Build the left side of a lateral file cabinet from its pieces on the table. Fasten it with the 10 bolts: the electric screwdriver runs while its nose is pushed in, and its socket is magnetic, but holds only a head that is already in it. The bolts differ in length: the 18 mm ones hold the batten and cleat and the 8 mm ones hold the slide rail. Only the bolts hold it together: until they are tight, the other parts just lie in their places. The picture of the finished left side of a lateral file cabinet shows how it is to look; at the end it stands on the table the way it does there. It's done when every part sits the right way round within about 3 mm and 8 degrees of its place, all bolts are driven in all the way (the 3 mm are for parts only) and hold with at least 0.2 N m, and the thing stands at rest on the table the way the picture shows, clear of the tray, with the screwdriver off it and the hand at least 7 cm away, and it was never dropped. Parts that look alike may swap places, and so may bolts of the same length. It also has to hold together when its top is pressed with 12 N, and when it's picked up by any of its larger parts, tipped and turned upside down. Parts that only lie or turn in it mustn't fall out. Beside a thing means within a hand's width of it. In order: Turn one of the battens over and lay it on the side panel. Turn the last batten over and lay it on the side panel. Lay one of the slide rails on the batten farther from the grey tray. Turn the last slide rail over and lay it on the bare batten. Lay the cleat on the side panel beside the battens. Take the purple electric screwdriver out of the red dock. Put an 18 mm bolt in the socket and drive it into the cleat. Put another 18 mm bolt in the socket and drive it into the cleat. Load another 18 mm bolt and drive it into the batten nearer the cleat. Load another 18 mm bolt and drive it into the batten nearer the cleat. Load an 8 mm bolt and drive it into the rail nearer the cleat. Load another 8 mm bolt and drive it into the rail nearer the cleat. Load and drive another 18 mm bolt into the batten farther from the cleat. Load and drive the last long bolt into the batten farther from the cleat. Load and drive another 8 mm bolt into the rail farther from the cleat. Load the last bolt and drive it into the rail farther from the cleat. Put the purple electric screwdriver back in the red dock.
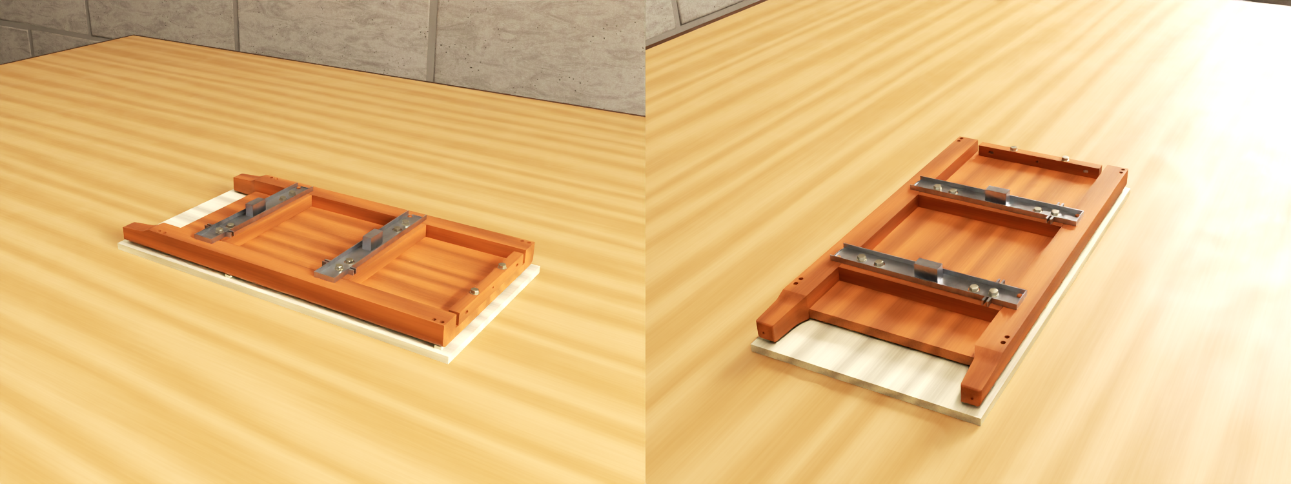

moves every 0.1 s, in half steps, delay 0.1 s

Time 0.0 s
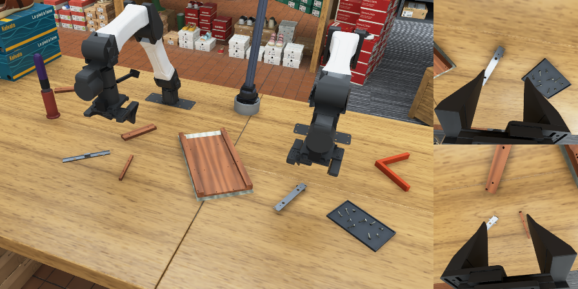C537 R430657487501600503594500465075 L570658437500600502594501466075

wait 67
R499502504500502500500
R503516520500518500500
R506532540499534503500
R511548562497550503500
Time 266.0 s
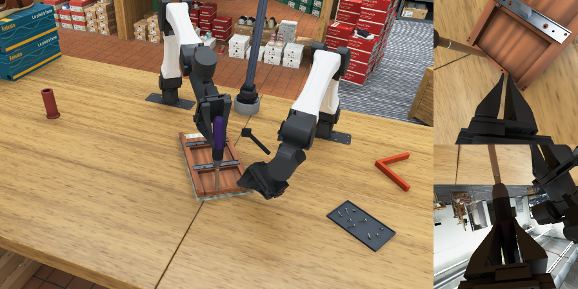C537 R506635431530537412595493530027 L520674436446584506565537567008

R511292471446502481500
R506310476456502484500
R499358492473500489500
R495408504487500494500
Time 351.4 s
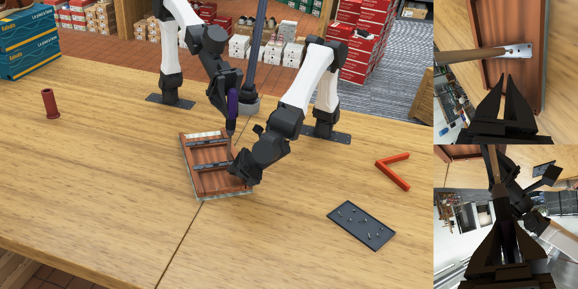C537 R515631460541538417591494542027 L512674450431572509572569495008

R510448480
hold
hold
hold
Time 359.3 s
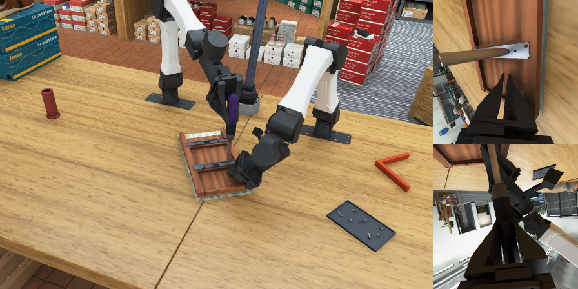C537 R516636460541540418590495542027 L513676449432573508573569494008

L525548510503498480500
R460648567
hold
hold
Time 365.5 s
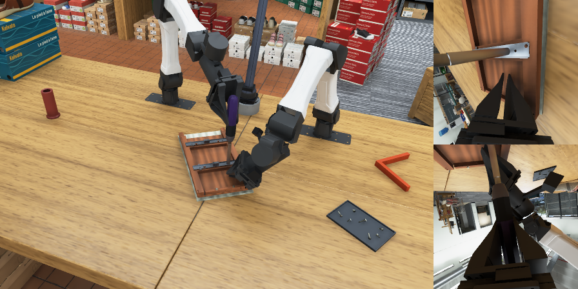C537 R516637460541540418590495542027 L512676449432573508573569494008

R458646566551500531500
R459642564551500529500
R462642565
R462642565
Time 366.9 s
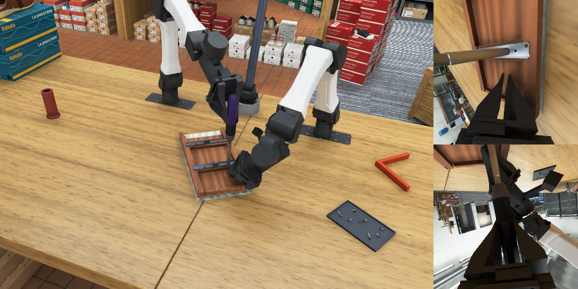C537 R516636460541539418590495542027 L512676449432573508573569494008

R508418476475500483500
R515386471465500479500
R516356469456500473500
R519332465451500471500
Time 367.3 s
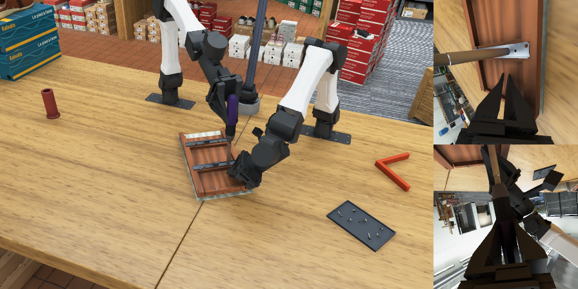C537 R516635459541538417591494542027 L512676449432573508573569494008

R522312467446500468500
R520308467447500470500
R516320473457500475500
R510366488473500484500
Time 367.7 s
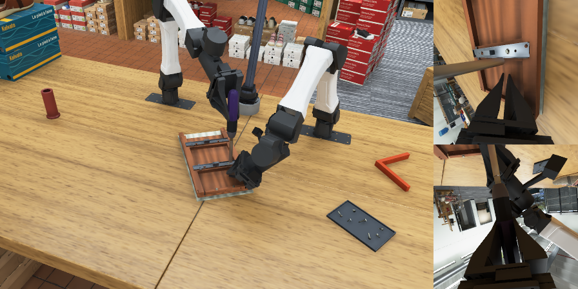C537 R517627458542532415590494542027 L512676449432573508573569494008

R504410501487500492500
R499438504492500496500
R497446503495500498500
R501442497492500496500
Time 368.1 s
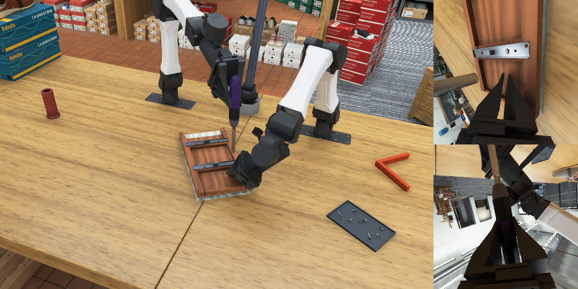C537 R517621458542533415590494542027 L512676449432573508573569494008

hold
R506438487
hold
hold
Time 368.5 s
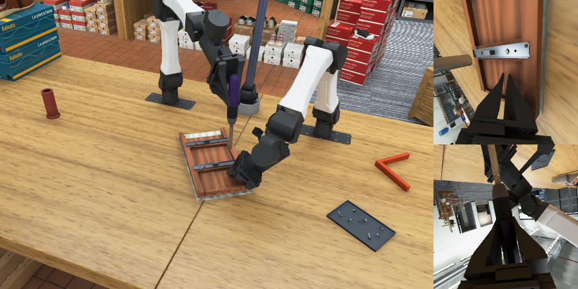C537 R516620459541538417591494542027 L512676449432573508572569495008

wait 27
L524544508502498482500
L515524505502498489500
L507498502501500496500
L513464493496502495500
R510442486481498490500 L521432482487506494500
R520430478477492483500 L545436452470510487500
R534412471473482471500 L571460430458516483500
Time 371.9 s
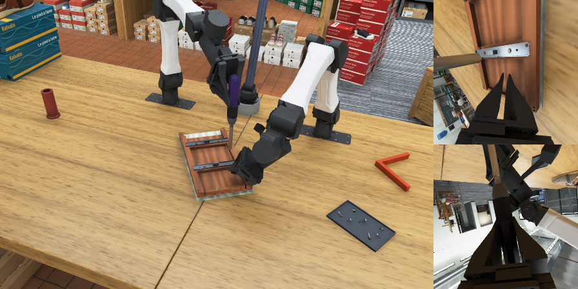C537 R516620459541538417590494542027 L514671449433574509574567492008

R542390462466470463500 L589486423456522478500
R542374462460462459500 L597498427460524476500
R539366471456458460500 L598500431465526474500
R533366484453456464500 L602502436468526471500
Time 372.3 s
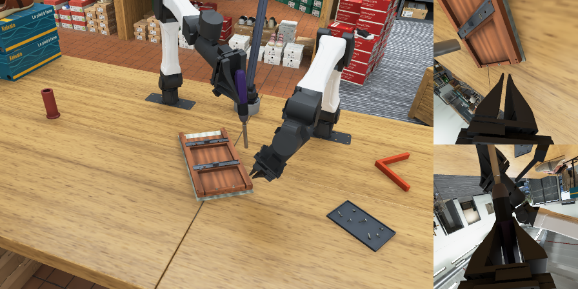C537 R522613454561523424580484558027 L530666434444583495579551465008

R520368497451452469500 L606504441472528470500
R507376508451452475500 L608508446478528468500
R494390519449452482500 L610514452484530467500
R488406526451454488500 L611518460490532465500
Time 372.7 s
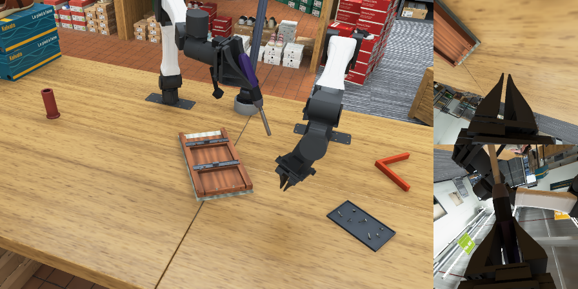C537 R527599453583498445554485583027 L551667422460590486577525442008

R483426529456460495500 L614520468494534466500
R482444528461468499500 L615520472499534467500
R487464522472478499500 L615518478504536469500
R493478515483486500500 L615516482506538470500
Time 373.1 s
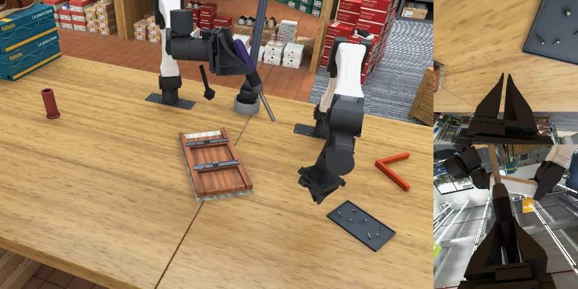C537 R524593457595487472529500596027 L573670415479597488565505424008

R499488509491492499500 L610512488511538471500
R504494505496496499500 L599510492512536474500
R504496501496500499500 L578516493510528481500
R501496497496500499500 L556526497509520488500
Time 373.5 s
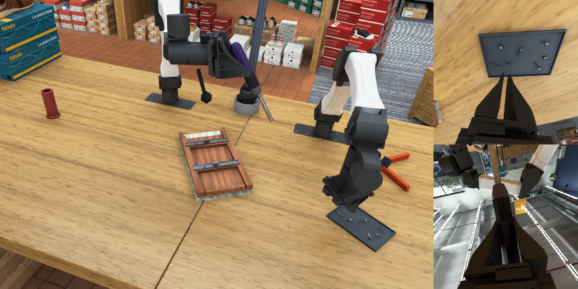C537 R525597459597490480520499598027 L594673412496600497544499410008

R502488499493500498500 L531532497506510494500
L513530502
R501472502 L503522503
hold
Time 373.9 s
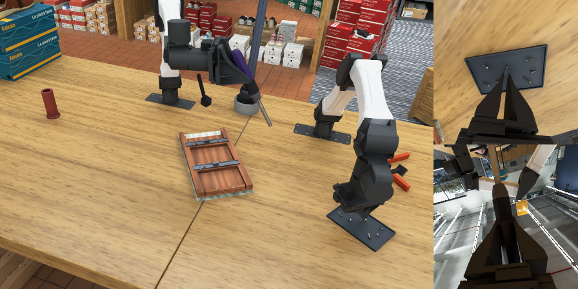C537 R525600459598492480520495598027 L601677411501600501536500407008

hold
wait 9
L502512499
L503516497
L503518497
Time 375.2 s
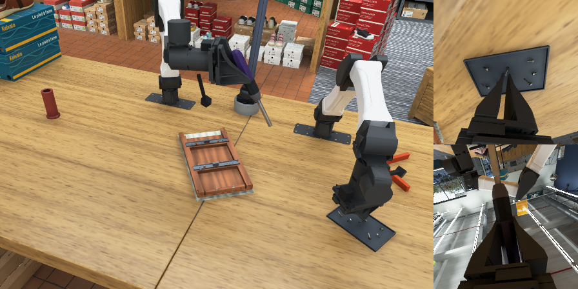C537 R525600459598492480520495598027 L601679412501600501536500407008

L501516497
L504516499
L502516499
L504514501
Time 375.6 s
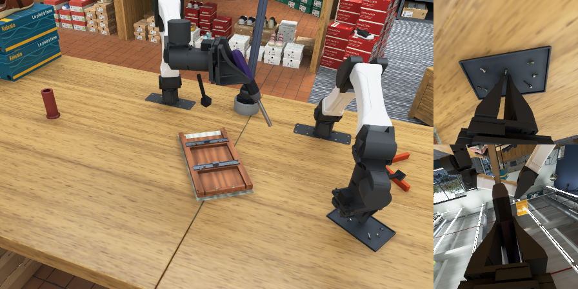C537 R525600459598492480520495598027 L601681411501600501536500407008

hold
hold
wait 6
L503508501502502499491
hold
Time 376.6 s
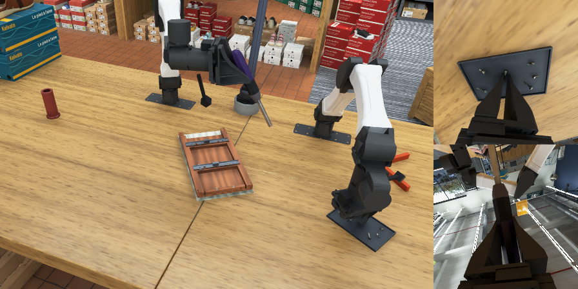C537 R525600459598492480520495598027 L601682411501600501536500407009

hold
L502508499499500498500
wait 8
L502506499
L502486499
L498464501500498500500
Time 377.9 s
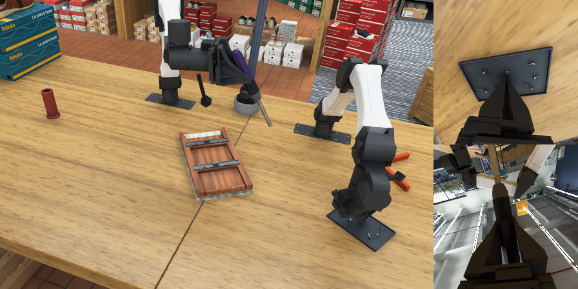C537 R525600459598492480520495598027 L601682411501600501535501406001

L478456516500476511500
L457460534499450522500
L438468546504436528500
L430476553509430531500
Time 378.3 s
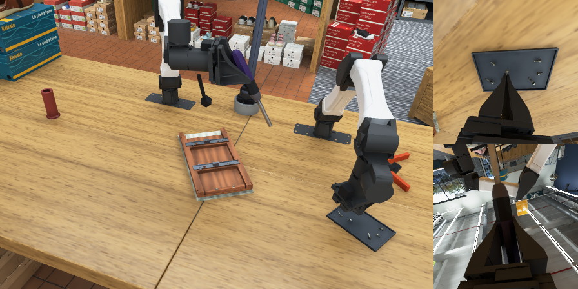C537 R525600459598492480520495598027 L597676415494600502550505413001

L423480557513428531500
L420478561518430532500
L417474559522432532500
L420472556527432533500
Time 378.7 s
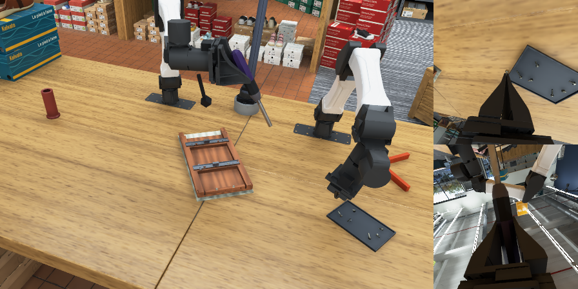C537 R525600459598492480520495598027 L583672426472596502582525448001

L423468551530434532500
L426464548535436532500
L429464545539440531500
L431464544545442531500
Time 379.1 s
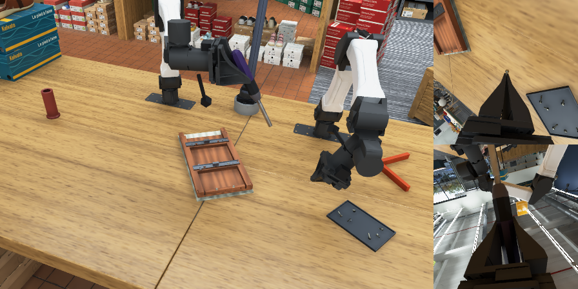C537 R525600459598492480520495598027 L567666436450587504587550496001

L436466540551446529500
L443468535554448527500
L450470533557450524500
L458468530559454523500
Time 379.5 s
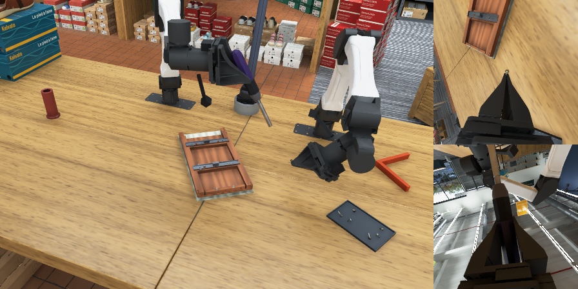C537 R525600459598492480520495598027 L555660444432573509568557547001

L463466526561456523500
L466466523566458523500
L471468521565462521500
L479470518564466519500
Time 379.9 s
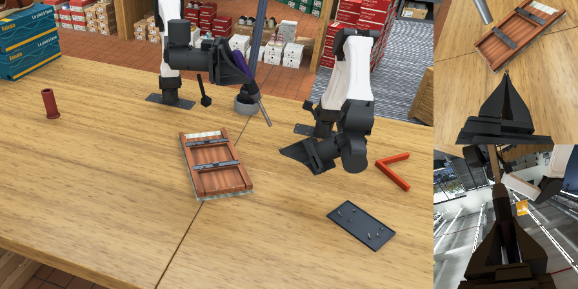C537 R525600459598492480520495598027 L547654450419557514539535585001

L484472514559472517500
L487474511550478514500
L486472507532486512500
L483466506517492507500
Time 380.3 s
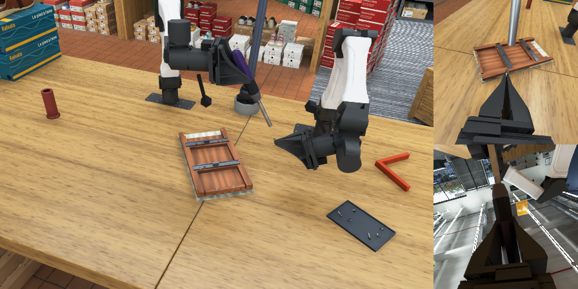C537 R525600459598492480520495598027 L544649453410541517518500598001

L482466504
L486468503501500502500
L492480501
L496488499
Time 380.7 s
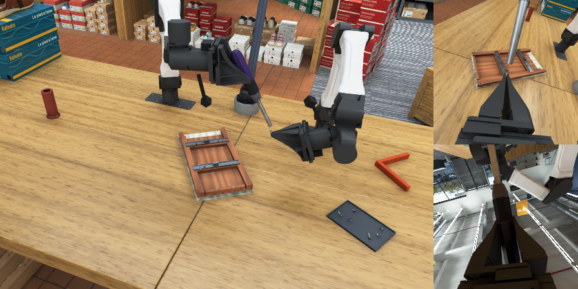C537 R525600459598492480520495598027 L541643454409537517515493599001

hold
hold
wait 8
L500488500
L502484499
